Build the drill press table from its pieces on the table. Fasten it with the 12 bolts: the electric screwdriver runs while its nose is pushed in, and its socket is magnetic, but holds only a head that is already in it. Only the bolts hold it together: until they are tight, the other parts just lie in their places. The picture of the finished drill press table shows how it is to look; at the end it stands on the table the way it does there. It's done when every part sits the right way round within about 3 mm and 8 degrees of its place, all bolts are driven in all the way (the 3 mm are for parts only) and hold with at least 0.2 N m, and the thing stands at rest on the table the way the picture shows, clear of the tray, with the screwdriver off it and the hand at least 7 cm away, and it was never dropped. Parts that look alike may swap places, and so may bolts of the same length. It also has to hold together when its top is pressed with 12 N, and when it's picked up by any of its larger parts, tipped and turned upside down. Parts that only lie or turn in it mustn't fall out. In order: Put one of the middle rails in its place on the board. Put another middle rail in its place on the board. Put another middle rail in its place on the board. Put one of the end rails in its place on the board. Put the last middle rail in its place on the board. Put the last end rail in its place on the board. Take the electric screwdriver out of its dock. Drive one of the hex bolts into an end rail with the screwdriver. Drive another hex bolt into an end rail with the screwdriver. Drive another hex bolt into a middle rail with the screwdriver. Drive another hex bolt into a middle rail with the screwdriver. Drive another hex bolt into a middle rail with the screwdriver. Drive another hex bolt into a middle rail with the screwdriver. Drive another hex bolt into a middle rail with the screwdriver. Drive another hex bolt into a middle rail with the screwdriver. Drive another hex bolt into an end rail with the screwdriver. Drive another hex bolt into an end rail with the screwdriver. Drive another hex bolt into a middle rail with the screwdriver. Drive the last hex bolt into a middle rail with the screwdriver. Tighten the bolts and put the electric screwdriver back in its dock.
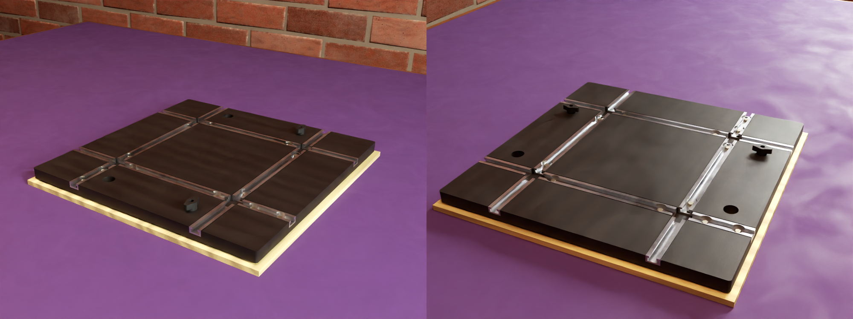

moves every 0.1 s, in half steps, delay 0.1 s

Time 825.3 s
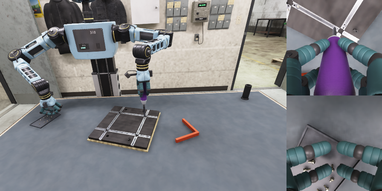C527 R347634460497599513599501516005t519489609i519511609m481511609r481489609e296548501 L497590431500600499477501597010t521512629i519486630m481493628r481508629e534530499

hold
hold
hold
hold
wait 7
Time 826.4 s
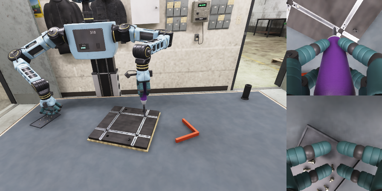C527 R347634460497599513599501516005t519489609i519511609m481511609r481489609e296548501 L497590431500600499477501597010t521512629i519486630m481493628r481508629e534530499

hold
hold
hold
hold
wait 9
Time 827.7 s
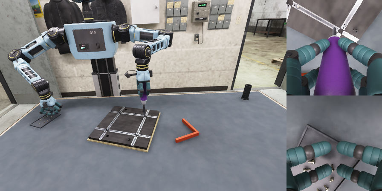C527 R347634460497599513599501516005t519489609i519511609m481511609r481489609e296548501 L497590431500600499477501597010t521512629i519486630m481493628r481508629e534530499

hold
hold
hold
hold
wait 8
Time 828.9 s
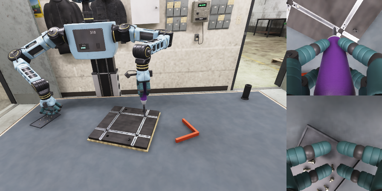C527 R347634460497599513599501516005t519489609i519511609m481511609r481489609e296548501 L497590431500600499477501597010t521512629i519486630m481493628r481508629e534530499

hold
hold
R498500502 L497498504
R497502495500502500500 L497500504
R495504493 L497502504
